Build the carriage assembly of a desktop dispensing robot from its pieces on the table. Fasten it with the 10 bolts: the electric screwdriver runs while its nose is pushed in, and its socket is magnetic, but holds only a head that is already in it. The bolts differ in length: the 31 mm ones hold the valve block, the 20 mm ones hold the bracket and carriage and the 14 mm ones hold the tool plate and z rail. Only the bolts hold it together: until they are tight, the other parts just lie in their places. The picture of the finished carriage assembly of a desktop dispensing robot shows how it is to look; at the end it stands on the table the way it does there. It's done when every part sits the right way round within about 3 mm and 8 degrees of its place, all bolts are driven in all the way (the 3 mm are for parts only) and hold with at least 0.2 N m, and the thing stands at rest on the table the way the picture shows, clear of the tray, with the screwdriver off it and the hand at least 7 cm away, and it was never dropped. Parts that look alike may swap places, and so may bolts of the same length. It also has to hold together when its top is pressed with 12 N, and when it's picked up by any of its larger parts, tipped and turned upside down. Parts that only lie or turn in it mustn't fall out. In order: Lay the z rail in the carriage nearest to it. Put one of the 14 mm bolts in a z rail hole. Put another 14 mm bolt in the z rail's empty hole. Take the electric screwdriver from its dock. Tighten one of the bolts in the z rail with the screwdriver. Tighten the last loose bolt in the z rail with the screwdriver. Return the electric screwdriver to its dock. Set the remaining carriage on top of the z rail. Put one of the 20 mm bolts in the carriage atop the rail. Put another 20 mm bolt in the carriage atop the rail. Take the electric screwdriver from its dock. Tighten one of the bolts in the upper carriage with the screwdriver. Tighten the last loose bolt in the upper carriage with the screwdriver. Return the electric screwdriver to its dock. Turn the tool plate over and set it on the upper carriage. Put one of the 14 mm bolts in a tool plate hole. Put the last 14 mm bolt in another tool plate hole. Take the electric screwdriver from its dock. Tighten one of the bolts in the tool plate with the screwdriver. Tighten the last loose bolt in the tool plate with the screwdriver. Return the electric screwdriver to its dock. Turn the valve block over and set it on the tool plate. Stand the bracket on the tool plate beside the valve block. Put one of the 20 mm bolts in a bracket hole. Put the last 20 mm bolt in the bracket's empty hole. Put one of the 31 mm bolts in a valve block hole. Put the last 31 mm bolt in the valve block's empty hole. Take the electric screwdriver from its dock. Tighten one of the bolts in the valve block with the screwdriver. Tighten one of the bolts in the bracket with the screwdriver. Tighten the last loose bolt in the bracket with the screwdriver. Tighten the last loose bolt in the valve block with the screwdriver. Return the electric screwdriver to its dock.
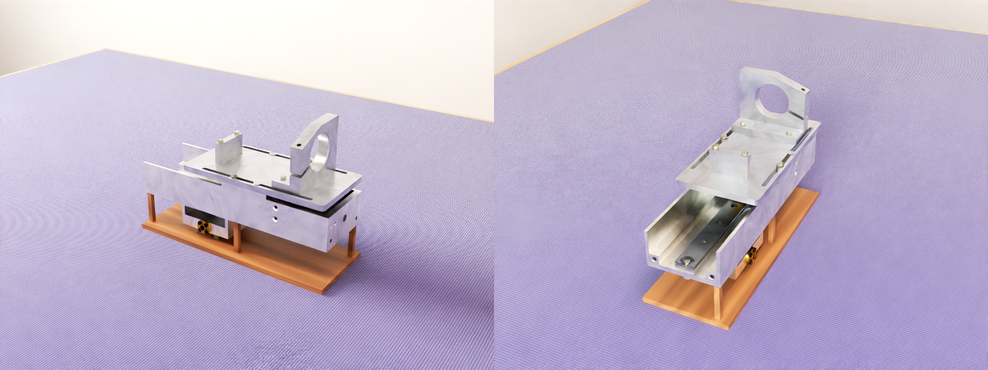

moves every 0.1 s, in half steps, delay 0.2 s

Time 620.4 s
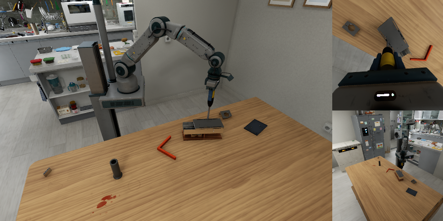C536 R565637469501600500452500412034e493544505

hold
R500508500
hold
hold
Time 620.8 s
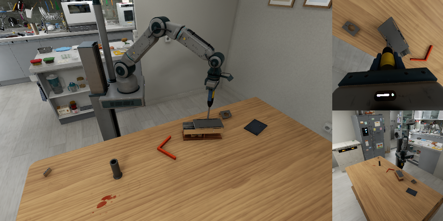C536 R565637469501600500452500412034e493544505

R500508500
R500510500
hold
hold
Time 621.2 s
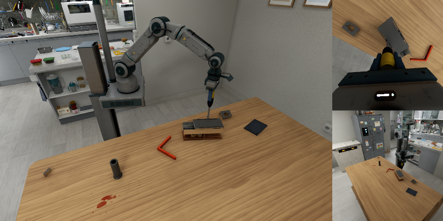C536 R565637469501600500452500412034e493544505

hold
hold
hold
R500510500
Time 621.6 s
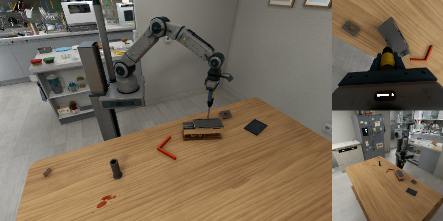C536 R565638469501600500452500412034e493544505

hold
hold
hold
R500510500
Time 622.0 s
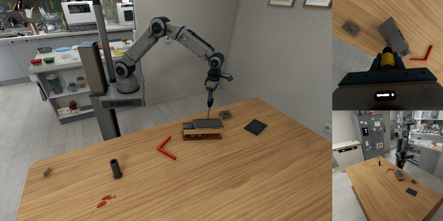C536 R565638469501600500452500412034e493544505

hold
hold
hold
R500510500
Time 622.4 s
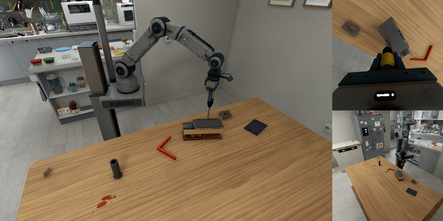C536 R565638469501600499452500412034e494544505

hold
hold
R500510500
hold
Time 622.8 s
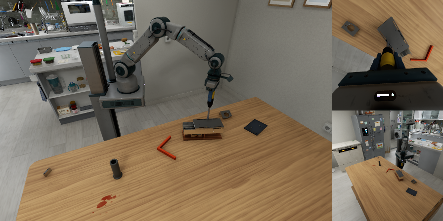C536 R565638469501600499452500412034e494544505

hold
R500510500
hold
hold
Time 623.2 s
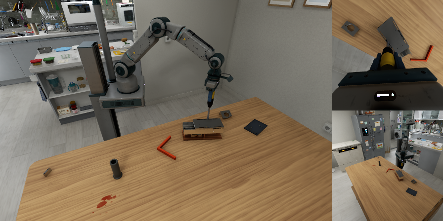C536 R565638469501600499452500412034e494544505

R500510500
hold
hold
R500512500
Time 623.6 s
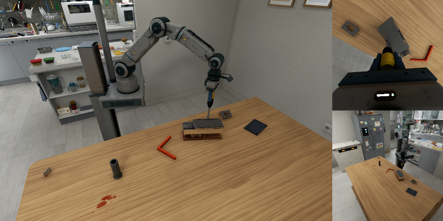C536 R565638469501600499452500412034e494544505

hold
R500510500
hold
hold
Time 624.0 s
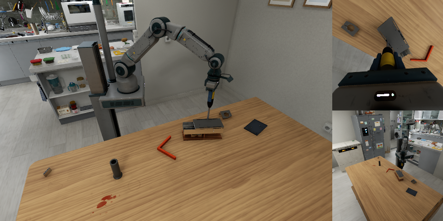C536 R565639469501600499452500412034e494545505

hold
R500510500
hold
hold
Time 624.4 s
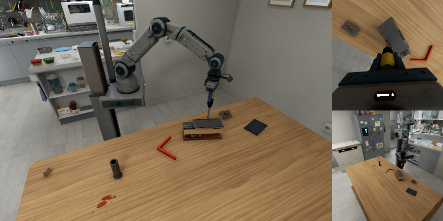C536 R565639469501600499452500412034e494545505

hold
R500512500
hold
R500510500
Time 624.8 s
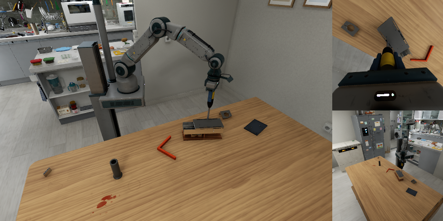C536 R565639469501600499452500412034e494545505

hold
hold
hold
hold
